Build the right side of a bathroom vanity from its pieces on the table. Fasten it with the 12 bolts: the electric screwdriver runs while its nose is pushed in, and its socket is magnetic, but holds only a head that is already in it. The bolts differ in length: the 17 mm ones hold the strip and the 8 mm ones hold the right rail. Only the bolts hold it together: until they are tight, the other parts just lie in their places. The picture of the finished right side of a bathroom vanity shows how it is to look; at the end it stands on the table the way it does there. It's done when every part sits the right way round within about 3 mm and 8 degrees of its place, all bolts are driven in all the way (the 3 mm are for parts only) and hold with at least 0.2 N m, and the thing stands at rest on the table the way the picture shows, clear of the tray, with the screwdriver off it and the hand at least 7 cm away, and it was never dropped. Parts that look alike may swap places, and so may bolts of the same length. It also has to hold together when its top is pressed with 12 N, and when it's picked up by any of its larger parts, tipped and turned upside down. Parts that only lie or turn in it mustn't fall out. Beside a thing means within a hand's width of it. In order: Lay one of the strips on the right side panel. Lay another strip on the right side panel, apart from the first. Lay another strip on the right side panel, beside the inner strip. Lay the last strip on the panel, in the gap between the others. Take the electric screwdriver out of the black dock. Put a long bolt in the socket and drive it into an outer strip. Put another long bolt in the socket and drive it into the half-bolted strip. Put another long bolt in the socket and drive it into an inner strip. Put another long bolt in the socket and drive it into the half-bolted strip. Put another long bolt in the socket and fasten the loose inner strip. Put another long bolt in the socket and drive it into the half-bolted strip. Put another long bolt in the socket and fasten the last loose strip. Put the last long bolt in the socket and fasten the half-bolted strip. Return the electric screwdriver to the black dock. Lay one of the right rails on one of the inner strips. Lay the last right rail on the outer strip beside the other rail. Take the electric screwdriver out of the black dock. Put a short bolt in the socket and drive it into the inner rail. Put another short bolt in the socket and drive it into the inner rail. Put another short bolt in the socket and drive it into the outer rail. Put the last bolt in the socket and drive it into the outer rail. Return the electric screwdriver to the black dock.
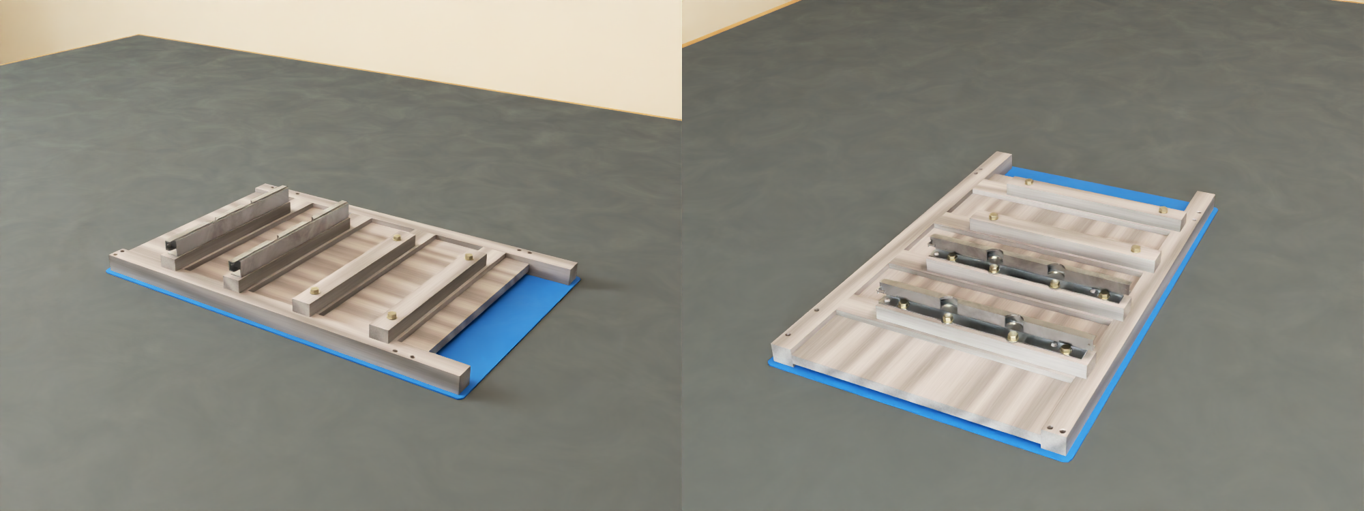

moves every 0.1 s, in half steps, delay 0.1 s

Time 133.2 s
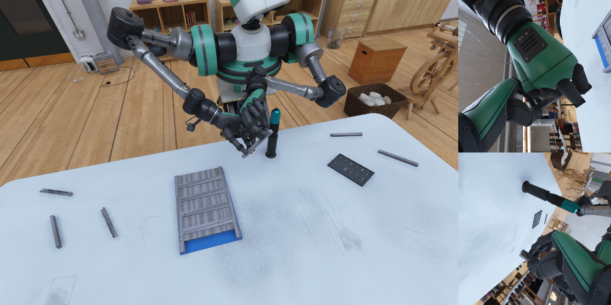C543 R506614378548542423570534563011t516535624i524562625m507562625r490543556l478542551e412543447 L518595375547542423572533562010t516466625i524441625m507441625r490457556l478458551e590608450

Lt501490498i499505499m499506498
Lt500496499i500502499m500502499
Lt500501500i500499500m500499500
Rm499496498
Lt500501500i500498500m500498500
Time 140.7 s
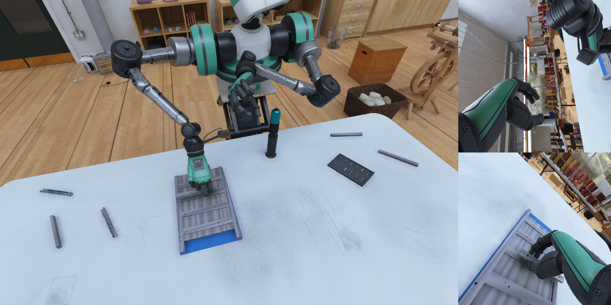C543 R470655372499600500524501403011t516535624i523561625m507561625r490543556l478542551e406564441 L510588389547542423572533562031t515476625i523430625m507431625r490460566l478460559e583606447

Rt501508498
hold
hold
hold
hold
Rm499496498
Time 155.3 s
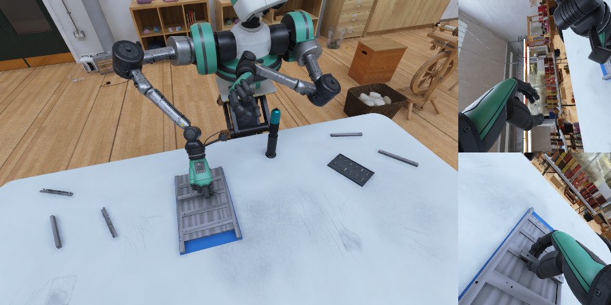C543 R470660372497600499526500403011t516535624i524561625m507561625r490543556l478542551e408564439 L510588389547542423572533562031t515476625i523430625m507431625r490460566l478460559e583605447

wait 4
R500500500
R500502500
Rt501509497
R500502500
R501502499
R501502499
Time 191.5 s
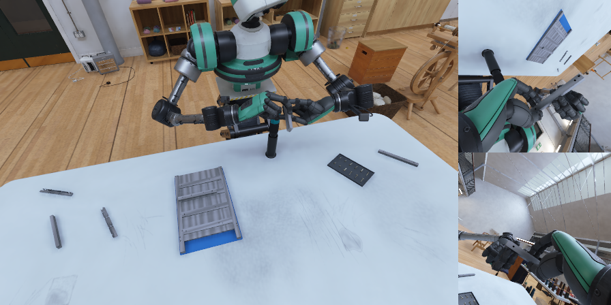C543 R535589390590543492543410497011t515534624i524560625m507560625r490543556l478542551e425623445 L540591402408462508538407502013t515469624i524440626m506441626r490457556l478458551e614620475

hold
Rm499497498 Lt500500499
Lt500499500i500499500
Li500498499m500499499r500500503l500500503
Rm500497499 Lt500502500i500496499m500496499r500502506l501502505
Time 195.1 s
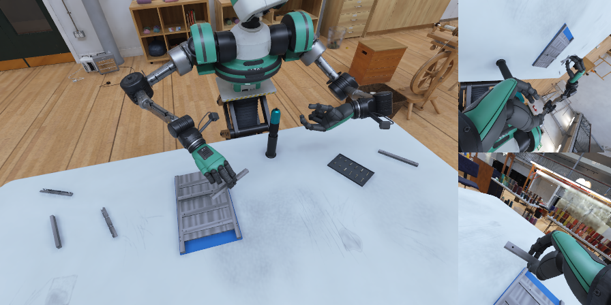C543 R490627356535591479551463423011t515534624i524560625m506560625r490543556l478542551e403595447 L555597400408463508538407502031t515477624i524430625m506430625r490460566l479461560e617619478

R455540458518526522500
R453544459519526523500
R453544459519524523500m500498499
R452544458518524522500
R455546461516524521500
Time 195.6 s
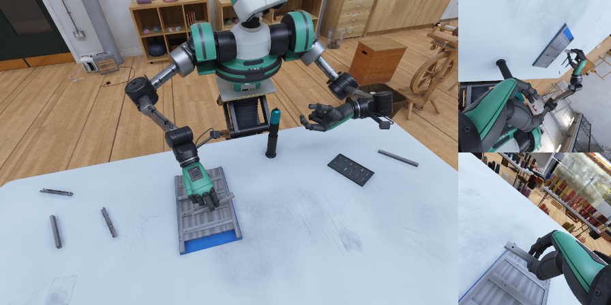C543 R477639345513599491537486408011t515534624i524560625m506560625r490543556l478542551e410596440 L555597400408462508538407502031t515477624i524430625m506430625r490460566l479461560e617619478

R463554469513520518500t500507498m500497499
R475558480509514511500
R488556489
R496542496500502503500
R501522501
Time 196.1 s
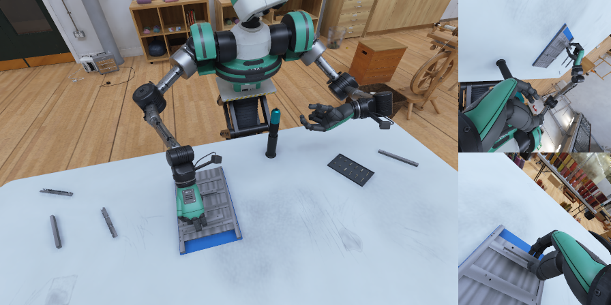C543 R468653338501600500524500403011t515534624i524560625m507560625r490543556l478542551e417600435 L555597400408463508538407502031t515477624i524430625m506430625r490460566l479461560e617619478

R501506501
hold
hold
hold
hold
Rt501507498
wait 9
Rt502507498
hold
hold
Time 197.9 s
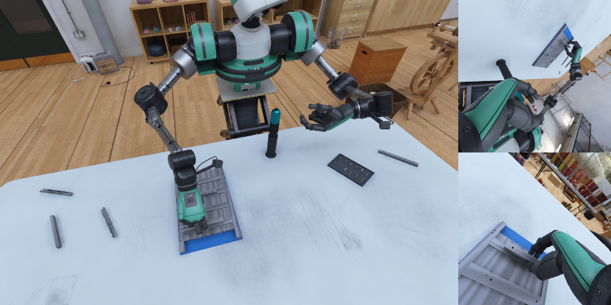C543 R468656338500600500524500403011t515534624i524560625m507560625r490543556l478542551e418601435 L555597400408462508538407502031t515477624i524430625m506430625r490460566l479461560e617619478

hold
Rt501507498i499495498
hold
hold
hold
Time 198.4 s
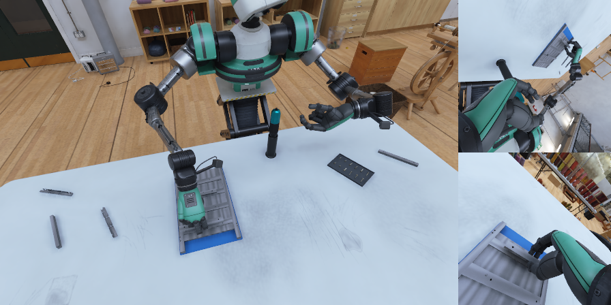C543 R468656338500600500524500403011t516534624i524560625m507560625r490543556l478542551e418601435 L555597400408462508538407502031t515477624i524430625m506430625r490460566l479461560e617619478

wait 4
Rt500507498
hold
hold
Ri500496499
Rt501507498
hold
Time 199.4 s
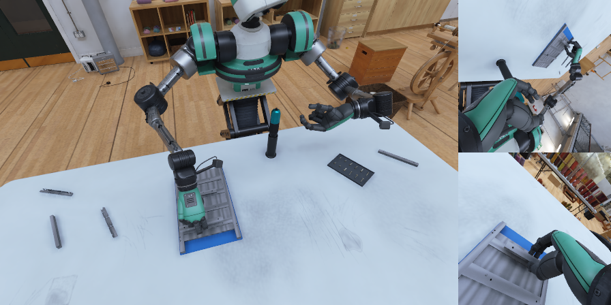C543 R468656338500600500524500403011t515534624i524560625m507560625r490543556l478542551e418601435 L555597400408462508538407502031t515477624i524430625m506430625r490460566l479461560e617619478

Ri499496499
hold
hold
hold
hold
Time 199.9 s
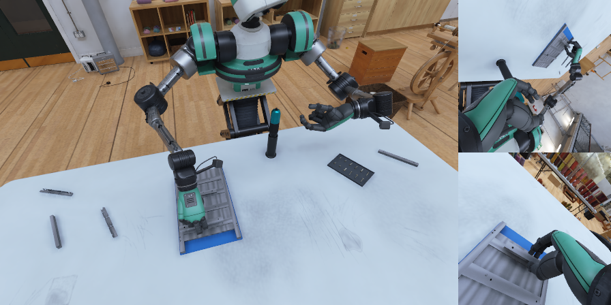C543 R468656338500600500524500403011t515534624i524560625m507560625r490543556l478542551e418601435 L555597400408462508538407502031t515477624i524430625m506430625r490460566l479461560e617619478

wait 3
R500500500
R500508500501500496500
R499518499501500493500
R497520500500500494500
R499514501t502507498
R501508501
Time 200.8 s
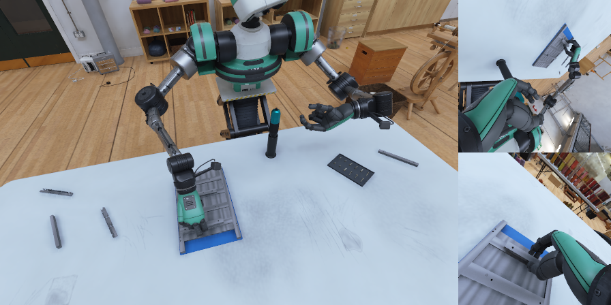C543 R468659338503600501524500403011t515534624i524560625m507560625r490543556l478542551e418603435 L555597400408463508538407502031t515477624i524430625m506430625r490460566l479461560e617619478

R501502501
Rt501507498
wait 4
R500500500
R500502500
R500502500
R500502500
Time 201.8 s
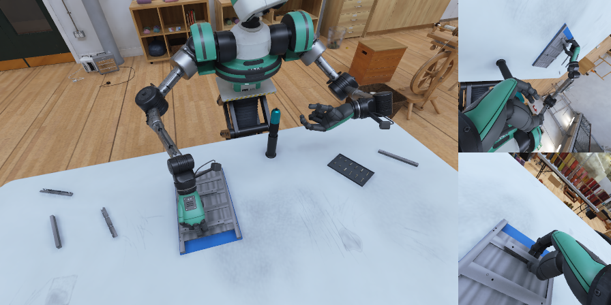C543 R468660338503600500524500403011t516534624i524560625m507560625r490543556l478542551e418603435 L555597400408462508538407502031t515477624i524430625m506430625r490460566l479461560e617619478

R501502499
L500500500
R503502497
R501502499t500507498
R500502503
R500502506
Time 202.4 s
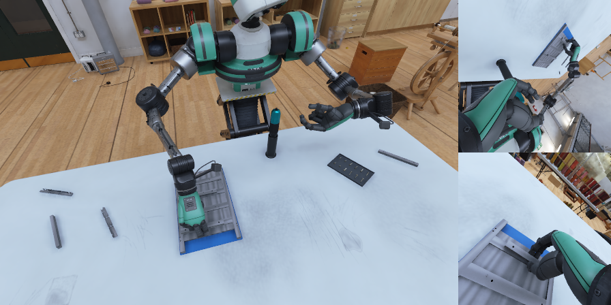C543 R468660338503600500524500403011t516534624i524560625m507560625r490543556l478542551e419603435 L555597400408463508538407502031t515477624i524430625m506430625r490460566l479461560e617619478

R499502507
R499502504
R497500500
R499500499t500503499m499496499
R498500496
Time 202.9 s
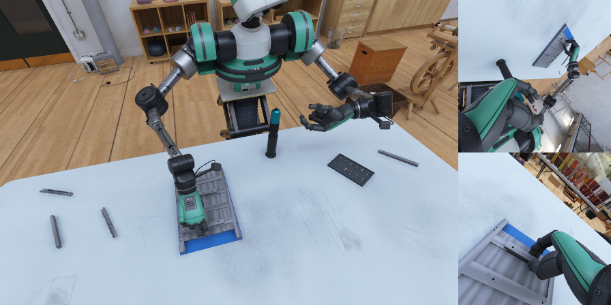C543 R468660339504600500524499403008t515537623i524559625m507560625r490543556l478542551e418603435 L555597400408462508538407502031t515477624i524430625m506430625r490460566l479461560e617619478

R500500497
R500502500t500505499
hold
hold
Ri500497499
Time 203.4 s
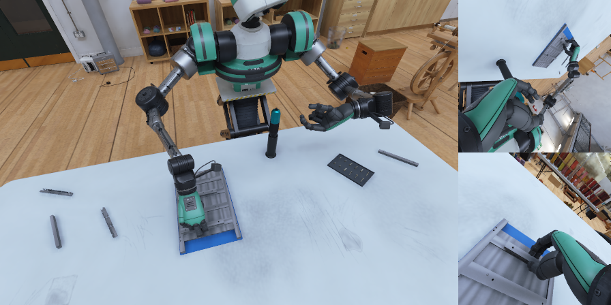C543 R468660338503600500524500403008t515536623i523558625m506559625r490543556l478542551e418603435 L555597400408462508538407502031t515477624i524430625m506430625r490460566l479461560e617619478

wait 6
Rt500506499
hold
Rt500506498
Rm500496499
hold
hold
hold
hold
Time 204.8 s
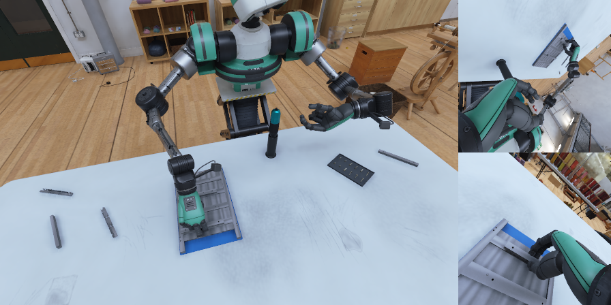C543 R468660338503600500524499403007t515536623i524558625m506559625r490543556l478542551e418603435 L555597400408462508538407502031t515477624i524430625m506430625r490460566l479461560e617619478

hold
hold
hold
hold
hold
hold
hold
hold
hold
hold
hold
hold
hold
hold
hold
Rt500507498
hold
hold
hold
hold
hold
hold
hold
hold
hold
hold
hold
Rm500496498
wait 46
Rt499507498
hold
hold
hold
Rt500507498
hold
hold
hold
hold
hold
hold
hold
hold
hold
hold
hold
hold
Rt500509497i499496499m500495498
R500500500t501518493i498492497m500491495r500499501l500499501 L501500499496502496500
R500498500t502522491i498490496m500489494 L504500498491504489500
Rt501509497i499496499m500495498r500500501l500500501 L507502495487508482500
Rt500499500i500501500m499500500r500501499l500501499 L510502495481512477500
Rt500498500i500502500m499501500l500501499 L510502495478514474500
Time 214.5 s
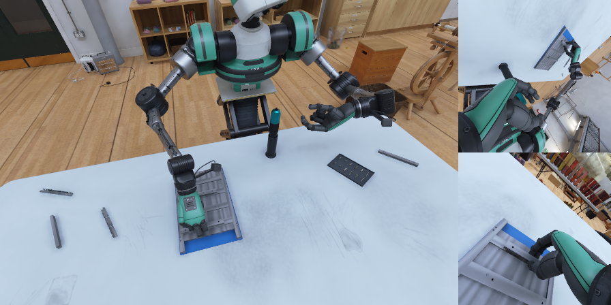C543 R468660338503600500523500403006t515537623i524557625m507559625r490542557l478541552e418603435 L556598400406470513531405506031t515477624i524430625m506430625r490460566l479461560e618617476

Rt500497500i500502500m500502500 L508502494476514473500
R500492500t500497500i500503500m500503500 L508502494478512471500
R500484500t500495500i500505500m500505500r500500501 L508502494478512471500
R500476500t500492501i500508500m500508500r500499502l500499501 L510500495478514471500
R501472501t500497501i500503500m500502500r500497506l501497505 L507500495476514473500
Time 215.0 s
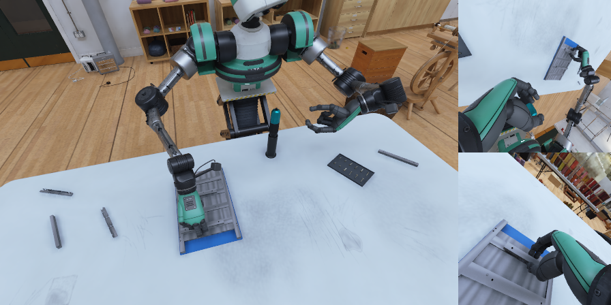C543 R468659338503600500524500403015t515532623i524561625m506562625r490543556l478542551e418603435 L559600399404497528509403523031t515477624i524430625m506430625r490460566l479461560e618609470

R501466501t500495501i500505501m500505501r500497507l501497506 L507502495476514473500
R501462501t500498500i500502500m500501500r500498507l501498506 L508502497478512471500
R500460500t500497500i500503500m500503500l500500505 L507502498478512471500e510470493
R499460499t500499500i500501500m500501500r500500503 L506502500478514471500e515464498
R499464499t500498500i500502500m500502500 L506502497478514474500
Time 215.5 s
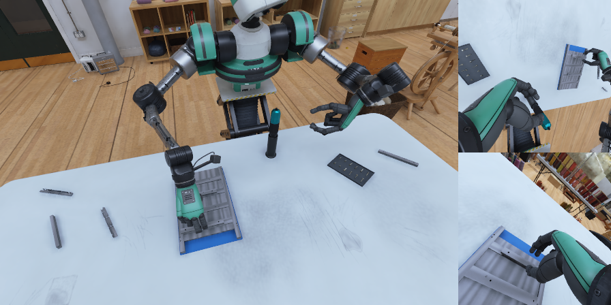C543 R468650338503600500524500403027t515526624i524568625m506568625r490540564l479539558e417600435 L561602398411528537490410543031t515477624i524430625m506430625r490460566l479461560e619602467

R500472500 L507502495478514474500
R500478500i500501500 L506502497476514473500
R500482500 L506502497478512471500
R500488500 L507502498478512471500
L507502498478512471500
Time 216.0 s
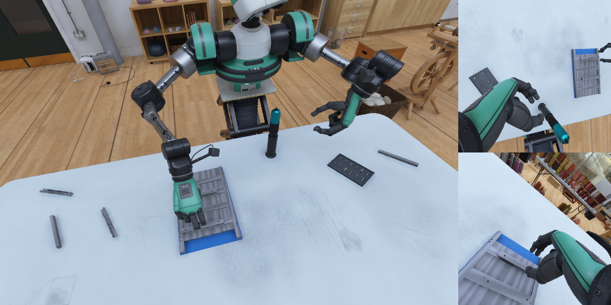C543 R468643338503600500524500403031t515524624i524570625m506570625r490540566l479539560e416598435 L563604398427556539476425562031t515477624i524430625m506430625r490460566l479461560e621596466

L506502497476514473500
L504502498478514474500
L506504500478514474500
L506504500476514473500
L504504501478514471500
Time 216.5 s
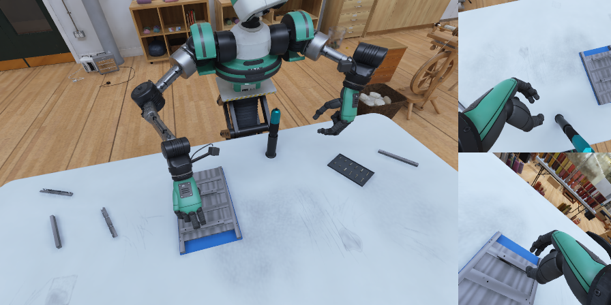C543 R468643338503600500524500403031t515524624i524570625m506570625r490540566l479539560e416598434 L566605397448579533469447579031t515477624i524430625m506430625r490460566l479461560e622593466

L504504501478512471500
L504506501476512473500e512488511
L506506500478514474500
L506504500478514474500
L506506500476514473500
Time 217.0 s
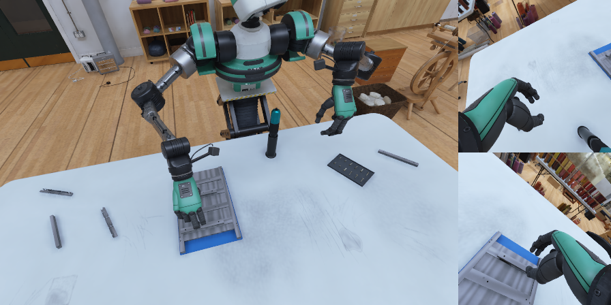C543 R468643338504600500524500403031t515524624i524570625m506570625r490540566l479539560e416598434 L568608396473594519469472591031t515477624i524430625m506430625r490460566l479461560e625591468

L509508503478514474500
L514512505479514475500t500499500i500501500
L529520510485516481500t500496500m500502500
L547528514488520486500t500492498i500503499m500504499r500500498l500500498
L567538519493524493500t500489498i499505499m500505499r500500497l501500497
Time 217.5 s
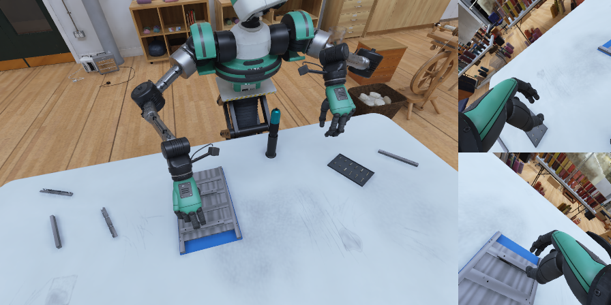C543 R468643338504600500524500403031t515524624i524570625m506570625r490540566l479539560e416598434 L573611396496600503478496597030t515476624i524431625m506431625r490460566l479461560e629591473

L582544524497526497500t500501500i500501500m500500501r500500501l500501500
L587546526500526500500m500498501l500500501
L589546528500526500500m500498501l500500502
L590546526500526500500
L589546528500526500500t500500501m500501500
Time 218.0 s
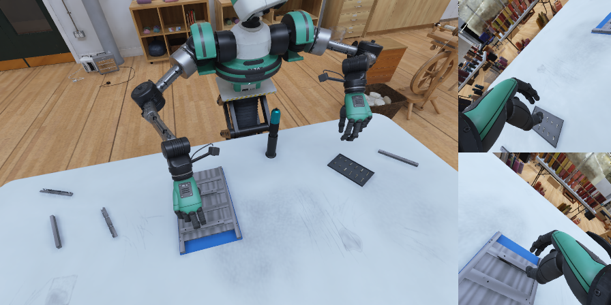C543 R468643338504600500524500403031t515524624i524570625m506570625r490540566l479539560e416598434 L593622402500600500501500600026t515473624i524432625m506432626r490460566l479461559e639590497

L589546528499526501500t500497500m500502499
L589548528499526501500t500493499i500503500m500504499r500500498l500500498
L590550526500526500500t499500500i500501500m499500500r499500500l500501500
L590552526500528500500t500502500m500499500r499500500l500500501
L590552526500528500500r500500501l500500501
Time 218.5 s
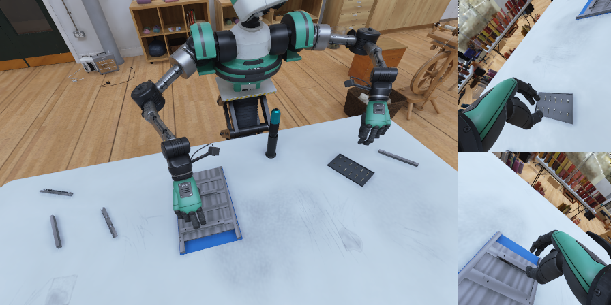C543 R468643338504600500524500403031t515524624i524570625m506570625r490540566l479539560e416598434 L616635409500600500524500597020t515470624i524434625m506435625r490460565l479461558e642584514

L590548526500528500500
L590546526500528500500
L591546525500526500500
L586546525500526500500
L580546525500526500500e499520477
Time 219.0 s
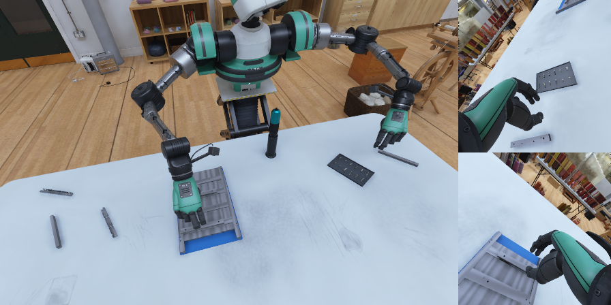C543 R468643338504600500524500403031t515524624i524570625m506570625r490540566l479539560e416598434 L640647416499600500547500588025t515473624i524433625m506433625r490460566l479461560e642584517

L564538522500522497500
L549526515500516497500
L527512509500510500500
L510504504500504500500
hold
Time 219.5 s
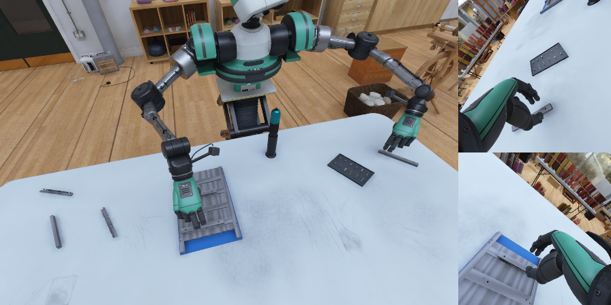C543 R468643338503600500524500403031t515524624i524570625m506570625r490540566l479539560e416598434 L655656420500600500561500579025t515473624i524433625m506433625r490460566l479461560e642589512

hold
hold
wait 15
L499502501
L497504500
L496508502
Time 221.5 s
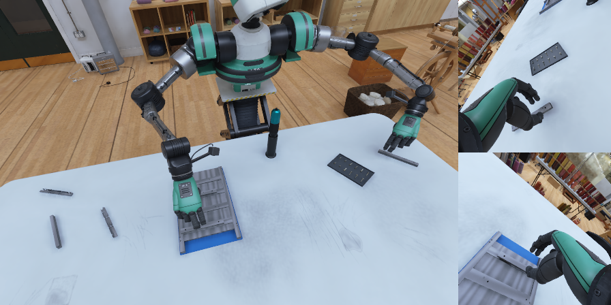C543 R468643338503600500524500403031t515524624i524570625m506570625r490540566l479539560e416598434 L655656420500600500561500579025t515473624i524433625m506433625r490460566l479461560e641589512

L496510502
L499510501
L500510500
L500510500
L500510500
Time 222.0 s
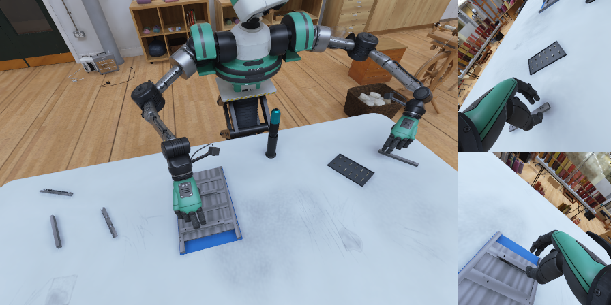C543 R468643338503600500524500403031t515524624i524570625m506570625r490540566l479539560e416598434 L655659421500600500562500579025t515473624i524433625m506433625r490460566l479461560e641590512

L501508501
L501510501
L500510500
L499510499
L499508499
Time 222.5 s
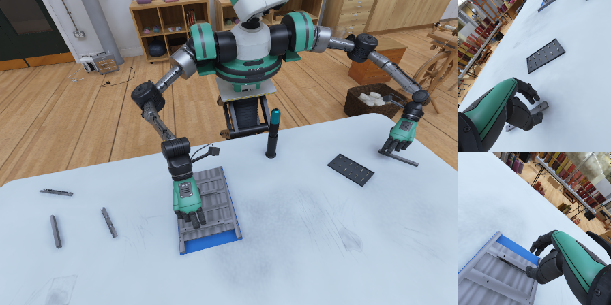C543 R468643338503600500524500403031t515524624i524570625m506570625r490540566l479539560e416598434 L655661421500600500561500579025t515473624i524433625m506433625r490460566l479461560e641591511

L499508501
L499506501
L500504500
hold
L500502500
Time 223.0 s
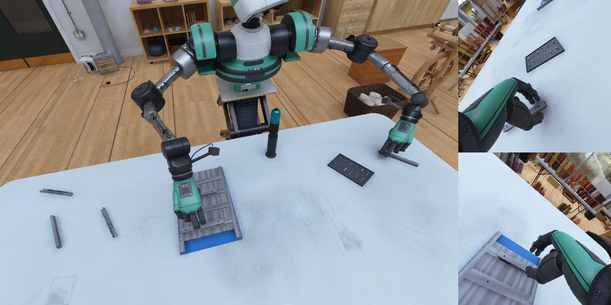C543 R468643338503600500524500403031t515524624i524570625m506570625r490540566l479539560e416598434 L655663420500600500561500579025t515473624i524433625m506433625r490460566l479461560e641592510

L500504500
hold
L501504501
hold
L500500500
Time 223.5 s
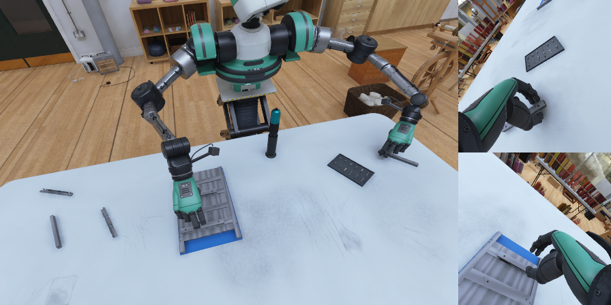C543 R468643338503600500524500403031t515524624i524570625m506570625r490540566l479539560e416598434 L655664420500600500561500579024t515473624i524433625m506433625r490460566l479461560e641592510

hold
hold
hold
Lt499501501
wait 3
Lt499499500i500499500
Lt500494500i500504501m500504501
Li500504500m500504500
Lt500494499i500505500m500505500
Lt500493500i500506500m500506500
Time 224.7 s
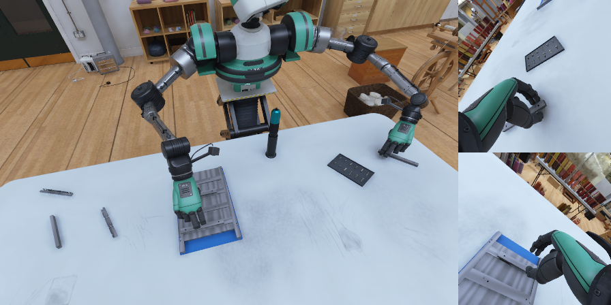C543 R468643338503600500524500403031t515524624i524570625m506570625r490540566l479539560e416598434 L655664421500600500561500579020t515470625i524436626m506436626r490460566l479461560e641592510

Lt500494499i500505500
Lt500495500i500505500m500505500
Lt500496499i500502499m500502499
Lt500492498i499503499m500503498r500500499l500500499
Lt501487496i499505498m499505497r500500497l500500497
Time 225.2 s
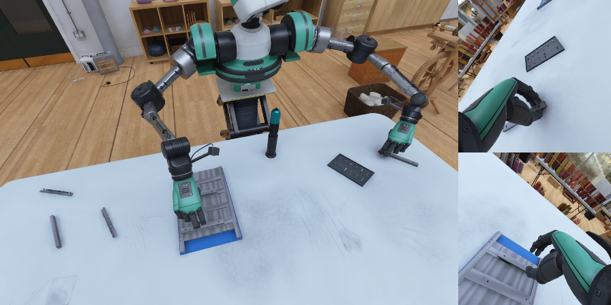C543 R468643338503600500524500403031t515524624i524570625m506570625r490540566l479539560e416598434 L655664420500600500561500579012t515467625i524441626m507441626r490460566l479461560e641592510

Lt501485495i499506498m499506497l501500497
Lr500500497
Li499507498r500500497l501499498
Lt501487496l500500498
Lr500500497l500500498
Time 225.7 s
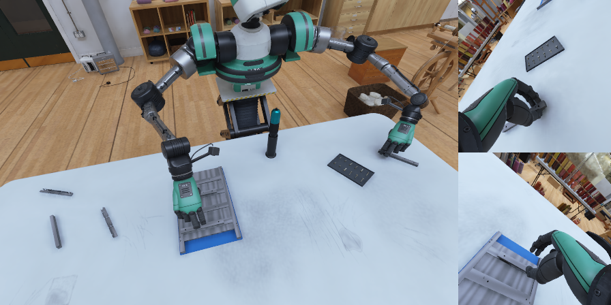C543 R468643338503600500524500403031t515524624i524570625m506570625r490540566l479539560e416598434 L655664421500600500561500579010t515466625i524441626m506441625r490460562l479461556e641592510

Lr500500497l500500498
Ll500499498
Lr500499497l500499498
Ll500499498
hold
Lr500499499l500499499
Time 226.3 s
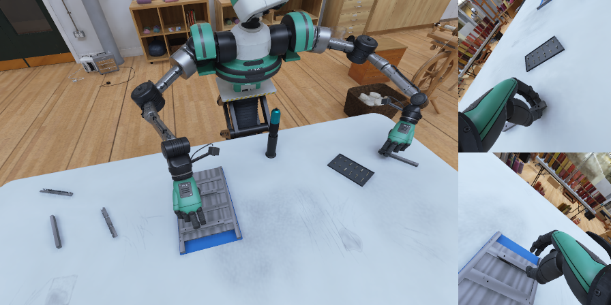C543 R468643338503600500524500403031t515524624i524570625m506570625r490540566l479539560e416598434 L655664420500600500561500579010t515466625i524441626m506441625r490459557l479459552e641592510

hold
Lr500499499
Lr499499499
R504498501497498500500 L500498500
R519494506493494502500 L500486500m500506498r499498499
R536490511487488502500 L500470500
R557484515479482502500 L500454503
R569482517473478502500 L497444500
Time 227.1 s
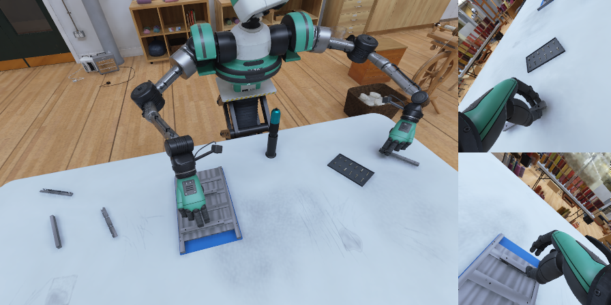C543 R471642339503600497526497404031t515524624i524570625m506570625r490540566l479539560e416599435 L655663420500600500561500579010t515466625i524441626m506441625r490457556l478458551e641591511

R577482520470476503500 L488438489497504494500
R579484521470476503500 L472444474494510489500
R577482523470474503500 L453466462489516482500
R576482524470474503500 L437486453486520476500
R576482524470476503500 L432496447483522474500
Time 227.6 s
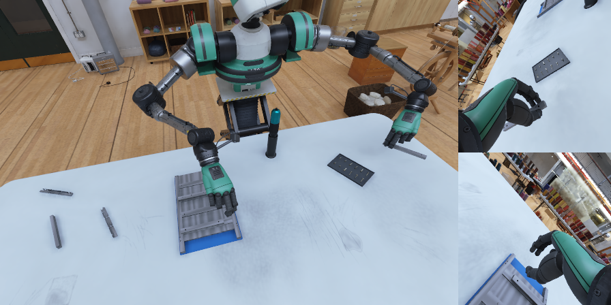C543 R491637343503596471548473416031t515524624i524570625m506570625r490540566l479539560e416602436 L650649416507600496566499575010t515466625i524441626m506441626r489457556l478458551e642587513

R576482524472476501500e511512497 L431496445483522474500
R577484525472474501500 L433496443483522474500t502487496
R574482523470474503500 L433496443482522472500
R574486523470476503500 L430498446482522472500
R573482521470476503500 L430498446483522474500
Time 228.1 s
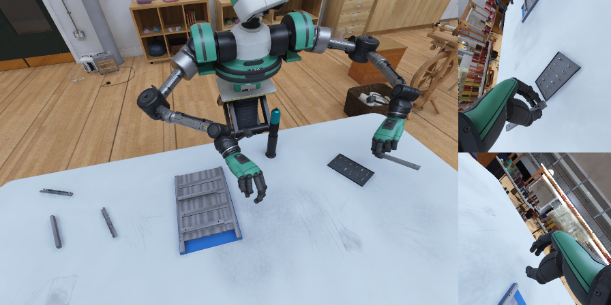C543 R511632348510585449565455439031t515524624i524570625m506570625r490540566l479539560e420606435 L633648401528593478579491561010t515466625i524441626m506441626r489457556l478458551e641591507

R574484520470476503500 L431496445483522474500e488516457
R574484520470476503500 L431496445482524472500
R574484520470474503500 L430494446482524472500
R573484521470474503500 L430498446485522472500
R573482519470476503500 L431498445485522472500
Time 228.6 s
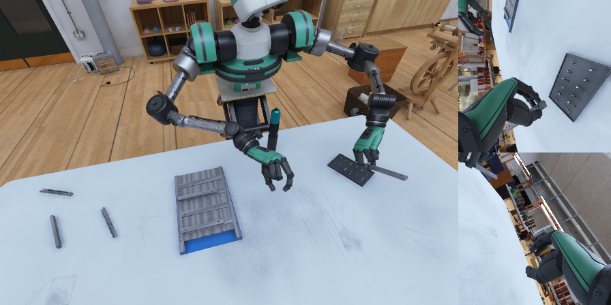C543 R531627353521569431577445468031t515524624i524570625m506570625r490540566l479539560e427611434 L616646385543580457586478546010t515466625i524441626m506441626r489457556l478458551e637596496

R573484519470476503500 L430500446483522474500
R571484517470474503500 L433498446482522472500
R571484517470474503500 L434496444482522472500
R571482520470476503500 L434498444483524474500
R571486514473478502500 L433500446483524474500
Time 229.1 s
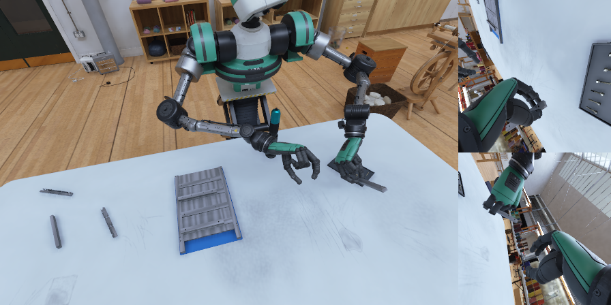C543 R551623357536550421582443501031t515524624i524570625m506570625r490540566l479539560e437615431 L599645370550560438586463533010t515466625i524441626m506441626r489457556l478458551e630602482

R565496495479482502500 L434502447483522474500
R554508477486486501500 L442504451485520475500e466508455
R540514466 L456502462488516481500
R524514468 L471500476492510488500
R512504481 L485498489497506494500
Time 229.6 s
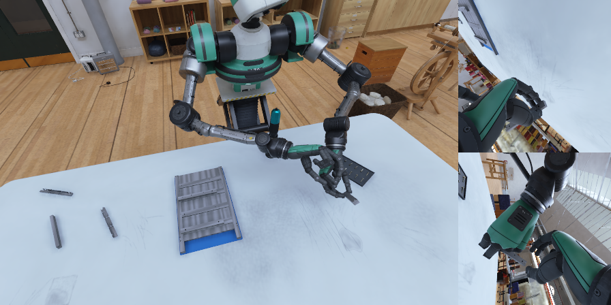C543 R566623354546538420582447522031t515524624i524570625m506570625r490540566l479539560e450616427 L583645356548540422582448524010t515466625i524441626m506441626r489457556l478458551e621605470

L494498497499502499500
hold
hold
hold
hold
hold
